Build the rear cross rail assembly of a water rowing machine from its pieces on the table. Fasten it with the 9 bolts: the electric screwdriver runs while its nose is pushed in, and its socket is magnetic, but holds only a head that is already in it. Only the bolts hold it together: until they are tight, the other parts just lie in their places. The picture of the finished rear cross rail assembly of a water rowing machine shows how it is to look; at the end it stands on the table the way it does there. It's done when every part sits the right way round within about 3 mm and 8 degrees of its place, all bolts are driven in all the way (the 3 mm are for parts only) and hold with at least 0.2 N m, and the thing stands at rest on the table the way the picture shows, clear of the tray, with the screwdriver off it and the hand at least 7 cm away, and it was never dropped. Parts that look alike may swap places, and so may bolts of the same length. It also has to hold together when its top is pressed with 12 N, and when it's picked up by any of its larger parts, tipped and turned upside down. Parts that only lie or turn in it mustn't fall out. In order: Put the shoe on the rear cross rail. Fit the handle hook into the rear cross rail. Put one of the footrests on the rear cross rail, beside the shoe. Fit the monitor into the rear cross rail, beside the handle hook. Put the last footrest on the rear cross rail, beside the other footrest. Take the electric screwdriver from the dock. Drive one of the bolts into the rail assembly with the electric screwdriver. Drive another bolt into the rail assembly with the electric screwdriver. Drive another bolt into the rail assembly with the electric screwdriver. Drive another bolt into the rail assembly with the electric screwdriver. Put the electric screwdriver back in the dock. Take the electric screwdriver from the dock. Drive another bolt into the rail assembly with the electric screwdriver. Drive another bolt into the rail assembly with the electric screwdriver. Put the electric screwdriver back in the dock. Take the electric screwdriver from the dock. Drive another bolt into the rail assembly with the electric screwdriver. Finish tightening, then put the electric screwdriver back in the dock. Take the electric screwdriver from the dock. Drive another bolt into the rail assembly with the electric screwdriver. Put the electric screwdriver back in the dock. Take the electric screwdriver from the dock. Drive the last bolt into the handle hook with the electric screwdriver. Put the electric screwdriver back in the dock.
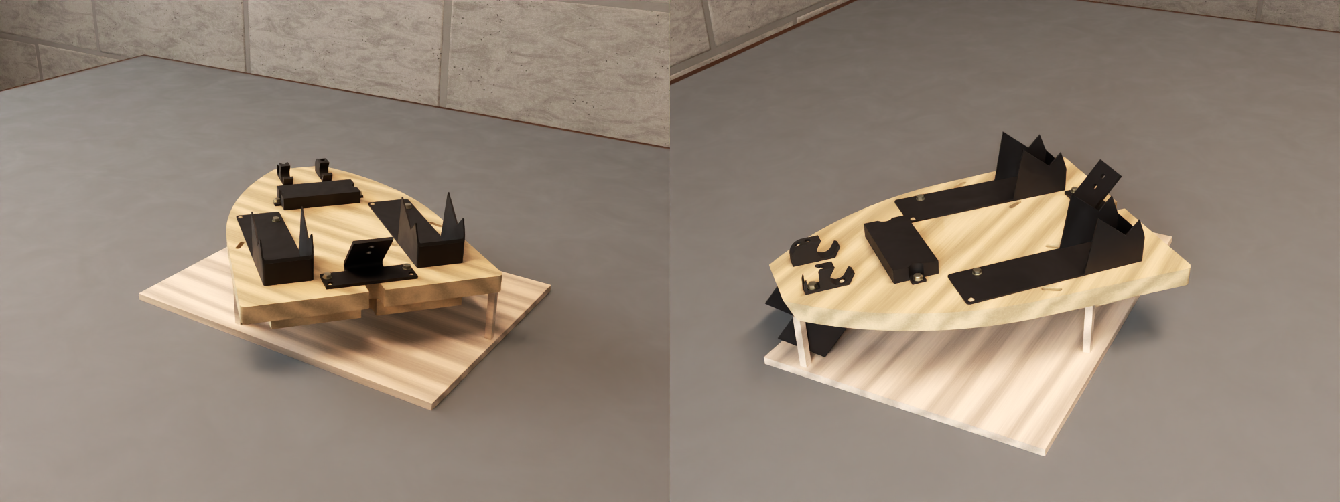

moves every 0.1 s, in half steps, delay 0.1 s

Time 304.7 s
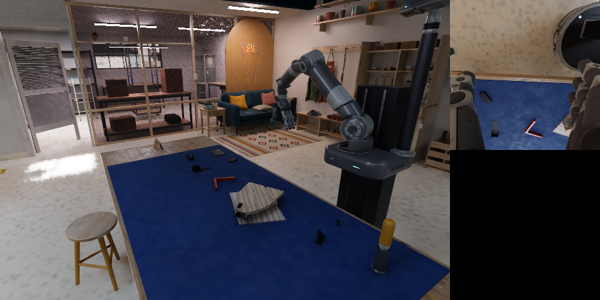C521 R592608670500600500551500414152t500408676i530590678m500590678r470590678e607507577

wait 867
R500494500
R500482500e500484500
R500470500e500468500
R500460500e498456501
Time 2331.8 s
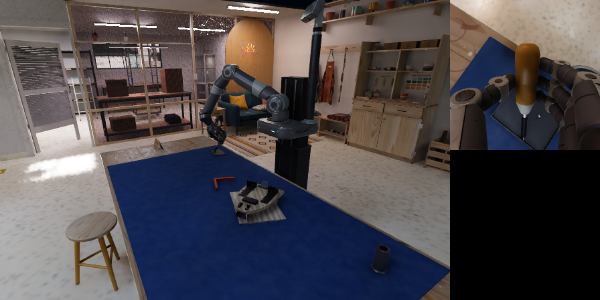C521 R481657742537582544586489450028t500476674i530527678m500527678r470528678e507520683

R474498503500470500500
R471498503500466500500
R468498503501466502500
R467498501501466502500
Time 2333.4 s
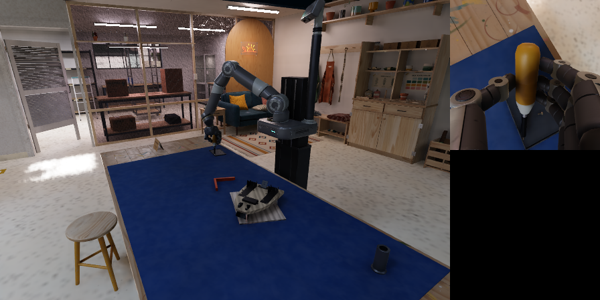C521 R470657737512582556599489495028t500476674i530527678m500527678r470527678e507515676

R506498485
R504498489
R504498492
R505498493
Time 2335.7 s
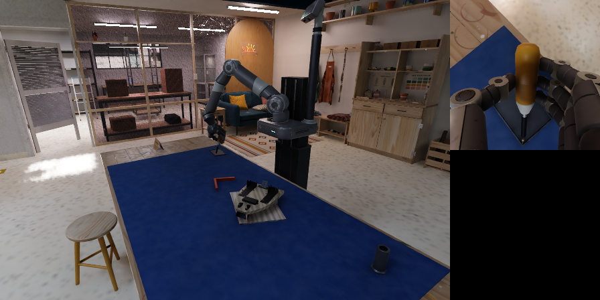C521 R480654736525582552595489472028t500475674i530527678m500527678r470527678e509513677

hold
hold
hold
hold
hold
hold
hold
hold
hold
hold
hold
hold
hold
hold
Rm500486496
hold
hold
hold
hold
hold
hold
hold
hold
hold
hold
hold
hold
hold
hold
hold
hold
hold
hold
hold
hold
hold
hold
hold
hold
hold
hold
hold
Rr500486496
hold
hold
hold
hold
hold
hold
hold
hold
hold
hold
hold
hold
hold
hold
hold
hold
hold
hold
hold
hold
hold
hold
hold
hold
hold
hold
hold
hold
hold
hold
hold
hold
hold
hold
hold
hold
hold
hold
hold
hold
hold
hold
hold
Rr500486495
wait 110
R503500497501502504500
R515504490503504516500
R521508485505506522500
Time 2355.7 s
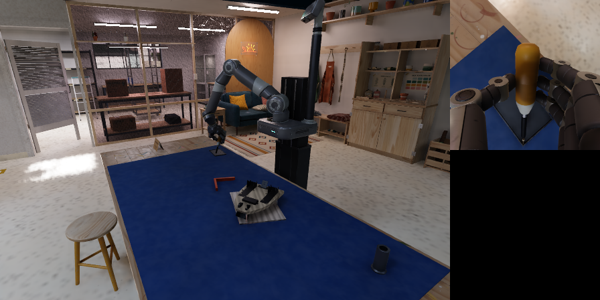C521 R481655736521583552595494470028t500475674i530527678m500527678r470527678e509511676

R514508483501504514500
R500508484
R497506490500500500500
R499502493
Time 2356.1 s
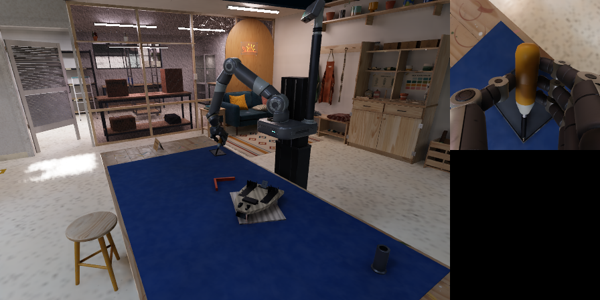C521 R482657733517583553595501468028t500475674i530527678m500527678r470527678e509510674

R499498493
R498498494
hold
R500500497500498503500
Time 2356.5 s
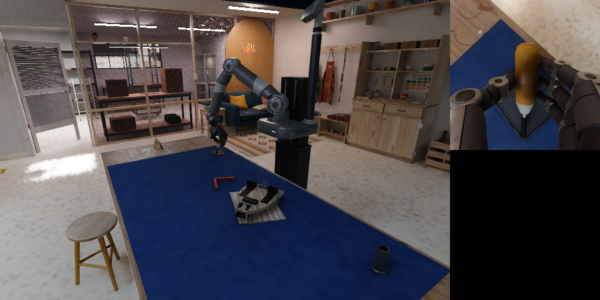C521 R482657732517583553595501468028t500475674i530527678m500527678r470527678e508510673

R500498497505492512500e500490484
R502498496507486521500e502484477
R505496496508486522500e506484485
R506498495507488521500
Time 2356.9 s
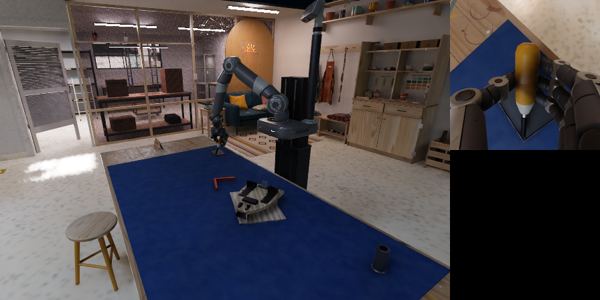C521 R482657732505582557596511475028t500475674i530527678m500527678r470527678e508509671

R505498496505488519500
R506498498504486517500
R506498498505486519500e524496542
R505496496505486519500e529500554
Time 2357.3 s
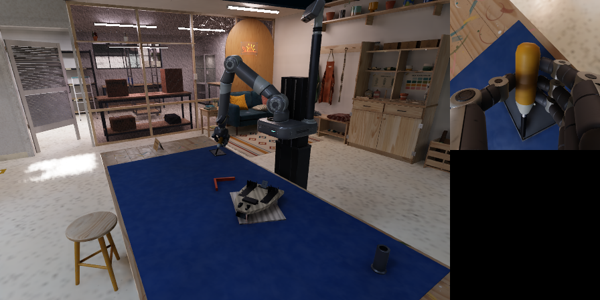C521 R483657732486578560595528486028t500475674i530527678m500527678r470527678e512506674

R501494494504488515500
R499494496
R499494498500498503500
R501494502
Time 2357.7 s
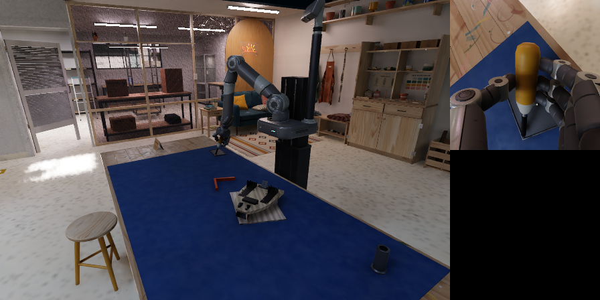C521 R483656731477576561593534492028t500476674i530527678m500527678r470527678e515506679

R502494506
R505492512
R506492516
R507492518
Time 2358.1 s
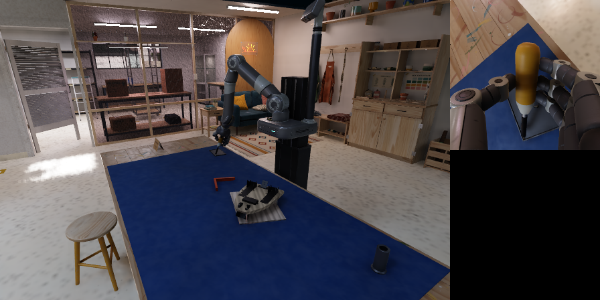C521 R483655733477576561593535492028t500476674i530527678m500527678r470527678e516505680

R506494513
hold
hold
hold
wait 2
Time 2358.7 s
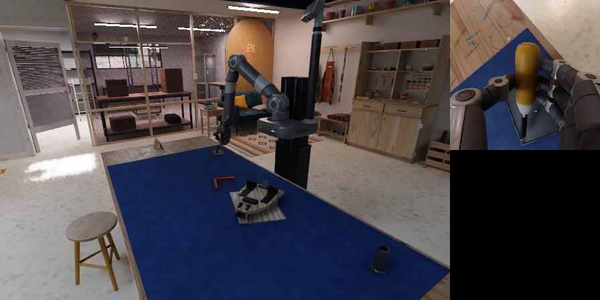C521 R484655735477576561593535492029t500475674i530527678m500527678r470527678e517505681

hold
hold
hold
Rr500486496
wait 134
Rt500523491
hold
hold
hold
hold
hold
hold
hold
hold
hold
hold
hold
hold
hold
hold
hold
hold
hold
hold
hold
hold
hold
hold
hold
hold
Rt500524490
hold
hold
hold
hold
hold
hold
hold
hold
hold
hold
hold
hold
hold
hold
hold
hold
hold
hold
hold
hold
hold
hold
hold
hold
hold
hold
hold
hold
hold
hold
hold
hold
hold
hold
hold
hold
hold
hold
hold
hold
hold
hold
hold
hold
hold
hold
hold
hold
hold
hold
hold
hold
hold
hold
hold
hold
hold
hold
hold
hold
hold
hold
hold
hold
hold
hold
R500498500
R496498501499496498500
R488498502499492496500
R480496501501488494500
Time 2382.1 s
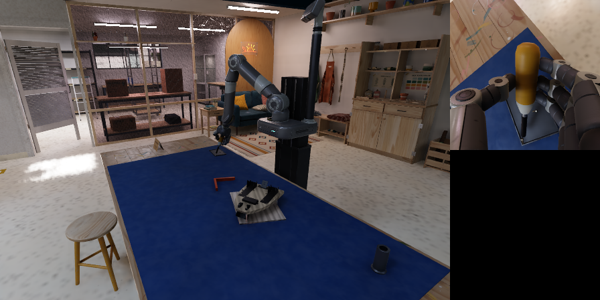C521 R484655735477576560594534493028t500476674i530527678m500527678r470528678e517505681

R474496500499484493500
R473496502498482491500
R471494506500482490500
R470496504500480490500
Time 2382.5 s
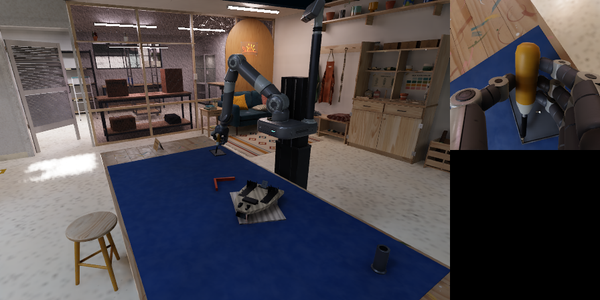C521 R478654736475578557596529504028t500476674i530527678m500527678r470528678e516505680

R471496503498480491500
R477496503499484493500
R481496502501488494500
R484500500499490496500
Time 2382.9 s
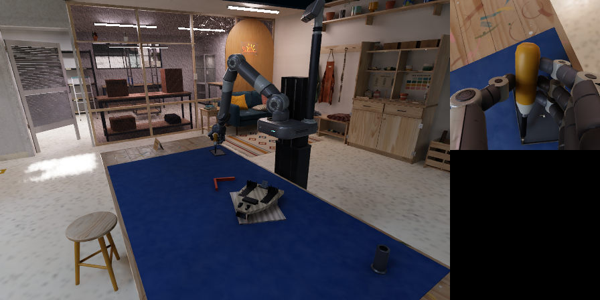C521 R472654737472580553596521518028t500476674i530527678m500527678r470527678e515505678

R487500500499492496500
R490498500500492497500
R492498499500494497500
R496498498
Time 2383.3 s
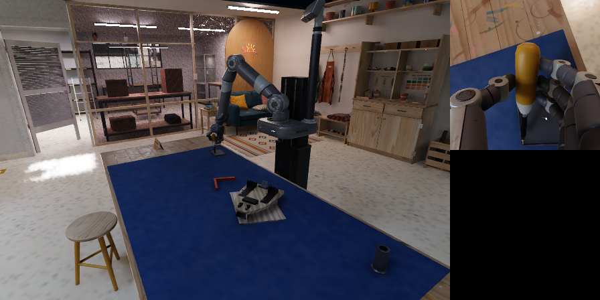C521 R469654737471581551595519524028t500476674i530527678m500527678r470527678e514505677

R497498500500498500500
hold
hold
hold
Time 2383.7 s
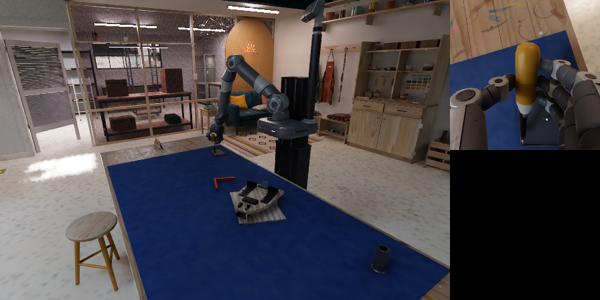C521 R468654737471581551595518526028t500476674i530527678m500527678r470527678e514506677

hold
R502498499
hold
hold
hold
hold
hold
hold
hold
hold
hold
hold
hold
hold
hold
hold
hold
hold
hold
hold
hold
hold
hold
hold
hold
hold
hold
hold
hold
hold
hold
hold
hold
hold
hold
hold
hold
hold
hold
hold
hold
hold
hold
hold
hold
hold
hold
hold
hold
hold
hold
hold
hold
hold
hold
hold
hold
hold
hold
hold
hold
hold
hold
hold
hold
hold
hold
hold
hold
hold
hold
hold
hold
hold
hold
hold
hold
hold
hold
hold
Rm500487496
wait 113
Rt500524489
hold
hold
hold
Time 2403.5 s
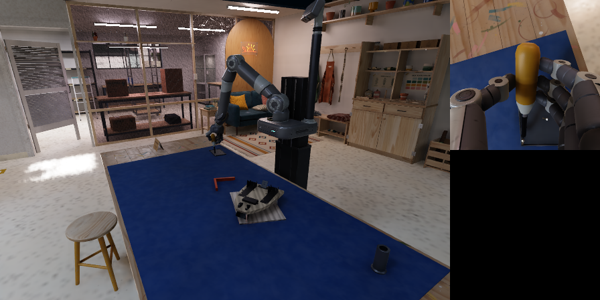C521 R468654737471581551595518525028t500476674i530527678m500527678r470528678e514506677

hold
hold
hold
Rt500524490
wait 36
R503502495500502500500
R508506491499506498500
R507510486499506498500
R504510486
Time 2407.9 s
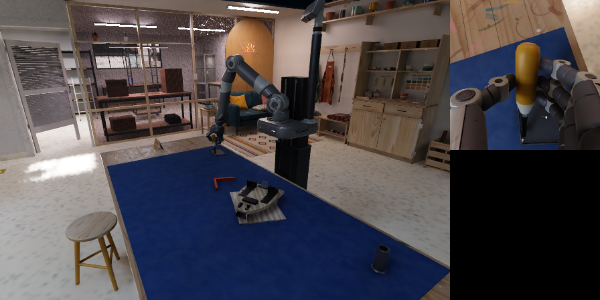C521 R469655736473582551596518523028t500476674i530527678m500527678r470528678e513506676

R504508489
R502504490
R512500493500510500500
R525500495500524500500
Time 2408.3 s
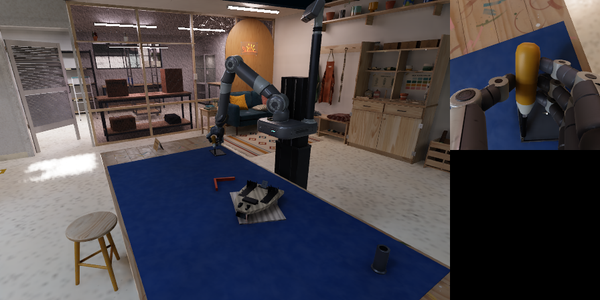C521 R471657733475582552597518519028t500476674i530527678m500527678r470528678e511507675

R533500496500532500500e482504463
R536500496500536500500
R530500496502530499500
R523498494502520499500
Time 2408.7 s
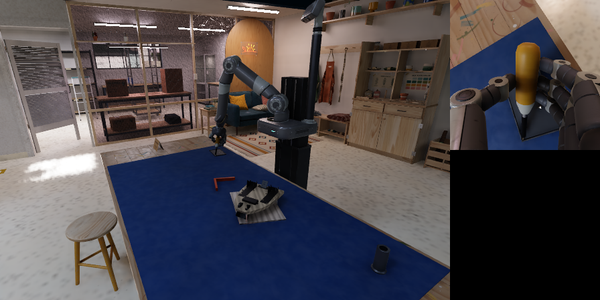C521 R478657733488581557598518496028t500476674i530527679m500527678r470528678e507508667

R515498496500512500500
R507496499
R501492504
R502488509
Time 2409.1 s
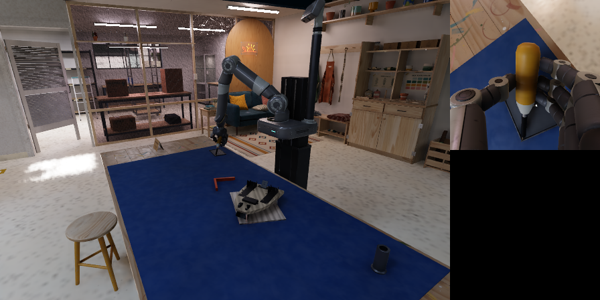C521 R480657733490581557598518490028t500476674i530527679m500527678r470528678e507508665

R503488513
R504488517
R503490513
hold
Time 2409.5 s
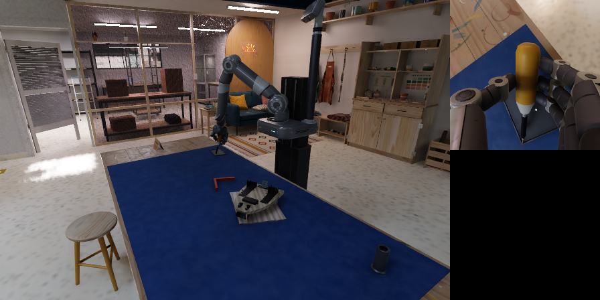C521 R480655736491581557598518490028t500476674i530527679m500527678r470528678e508507665

hold
hold
hold
hold
hold
hold
hold
hold
hold
hold
hold
hold
hold
hold
hold
hold
hold
hold
hold
hold
hold
hold
Ri500485495
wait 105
Rt500523490
hold
hold
hold
hold
hold
hold
hold
hold
hold
hold
hold
hold
hold
hold
hold
hold
hold
hold
hold
hold
hold
hold
hold
hold
hold
hold
hold
hold
hold
hold
hold
hold
hold
hold
hold
hold
hold
hold
hold
hold
hold
hold
hold
hold
hold
hold
hold
hold
hold
hold
hold
hold
hold
hold
hold
hold
hold
hold
hold
hold
hold
hold
hold
hold
hold
hold
hold
Rr500485495
hold
hold
hold
hold
hold
hold
hold
hold
hold
hold
R503494500499502498500
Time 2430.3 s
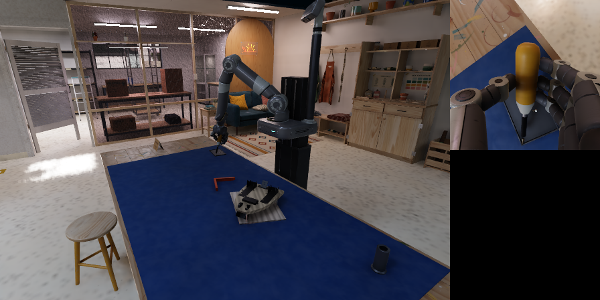C521 R481655736491581557598518490028t500476674i530527678m500527678r470528678e508506666

R506490501499504498500
R512484498500512497500e499494480
R521480501500520497500
R524478498499528496500e508490494
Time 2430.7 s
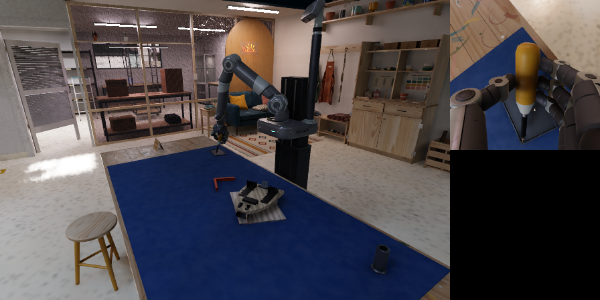C521 R482653736495582558598517486028t500476674i530527678m500527678r470528678e508506663

R533480499498534494500
R538484499498536494500
R538488499498536494500
R539490497498538494500
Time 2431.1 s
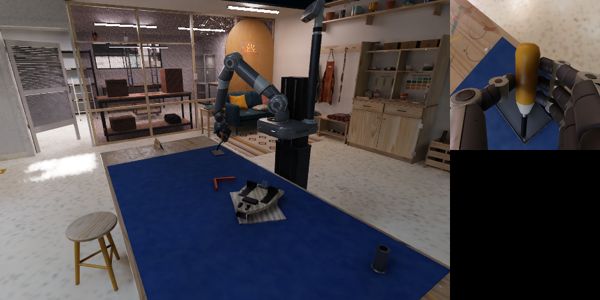C521 R489649736511582556592514463028t500476674i530527678m500527678r470528678e511503664

R539490497495538494500
R537492498495536494500e516500538
R537496498496536495500
R536498496496538495500
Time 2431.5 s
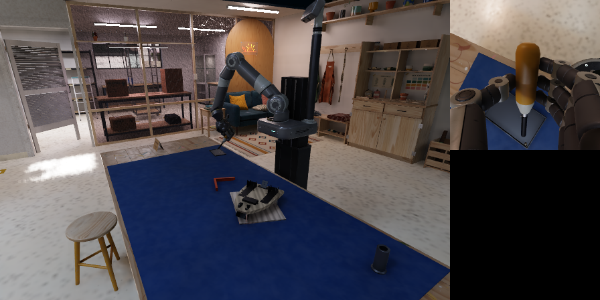C521 R499647736531583547576508436028t500476674i530527678m500527678r470528678e514503672

R533498493495538497500
R532498492495536497500
R529500491495536497500
R527504488495536497500
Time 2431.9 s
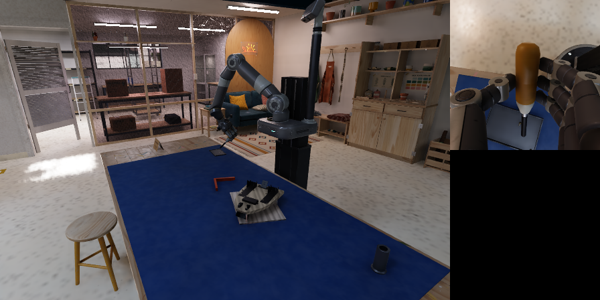C521 R506647734543583535558505418028t500476674i530527678m500527678r470528678e515504676

R525508487495536497500
R523510484493536498500
R519512485494534499500
R513516487496528498500
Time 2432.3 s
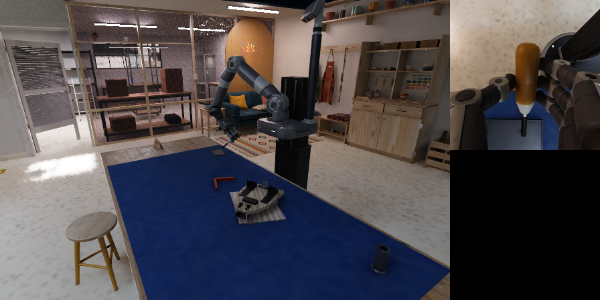C521 R512649730553583516530499405028t500476674i530527678m500527678r470528678e515509684

R510518490496520498500
R503518495497512500500
R503514497
R500508500
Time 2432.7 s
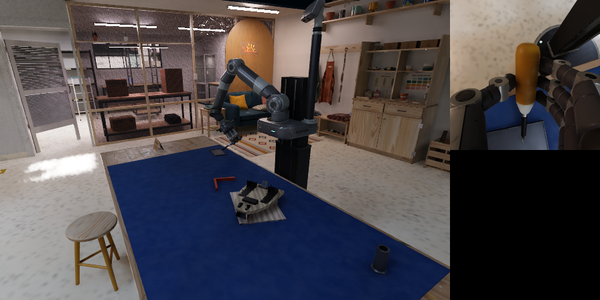C521 R514653728556583507516497401028t500476674i530527678m500527678r470528678e514512687

R500504500
hold
hold
hold
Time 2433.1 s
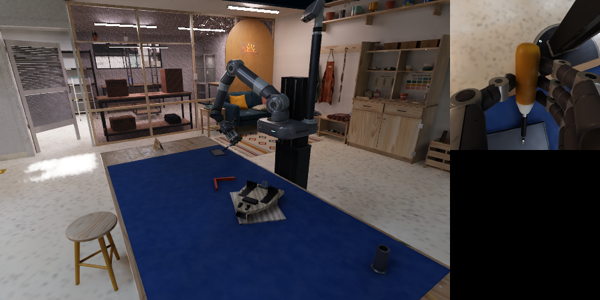C521 R514655728556583507517497401028t500476674i530527678m500527678r470528678e514513687

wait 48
Rt500523491
hold
hold
hold
